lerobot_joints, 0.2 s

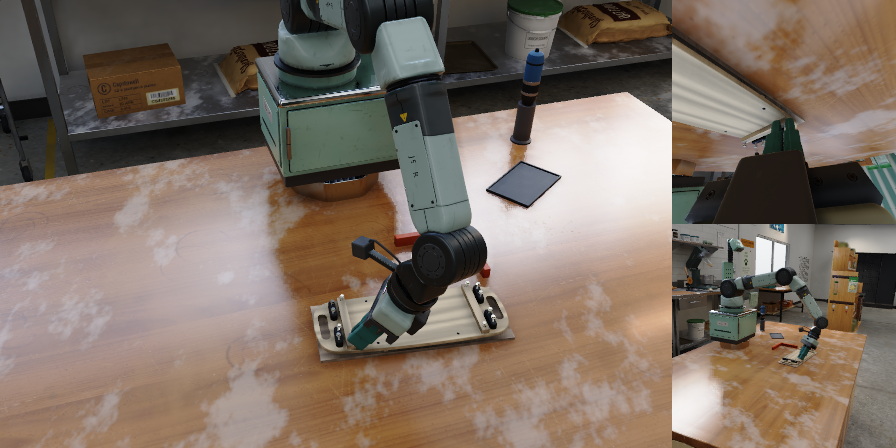R joints 1 69 3 75 -30 61 -31, 501 -109 804, -33 -40 -86, 79 -62 -2, 6. Camera 1178 -361 1541, -77 24 -59, 30 95 0
{"j1.pos": 1.0, "j2.pos": 69.1, "j3.pos": 3.1, "j4.pos": 75.0, "j5.pos": -29.9, "j6.pos": 61.1, "j7.pos": -31.0, "grip.pos": 7}

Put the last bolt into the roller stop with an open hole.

{"j1.pos": 1.0, "j2.pos": 69.3, "j3.pos": 3.1, "j4.pos": 74.9, "j5.pos": -29.9, "j6.pos": 61.0, "j7.pos": -31.0, "grip.pos": 11}
